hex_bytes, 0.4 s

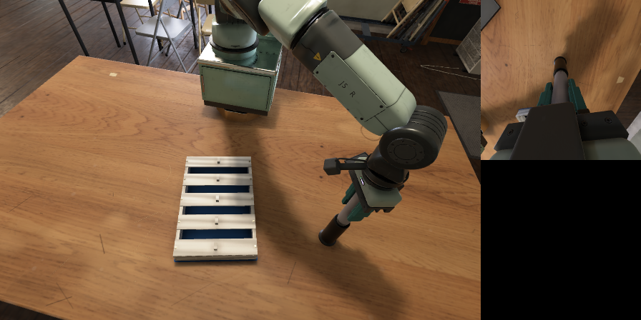R 264 474 242, 1 100 -1, 2 -1 -100, 30. Camera 651, 3 79 62, 100 -4 0

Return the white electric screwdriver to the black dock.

7F980080D80380A8047C6
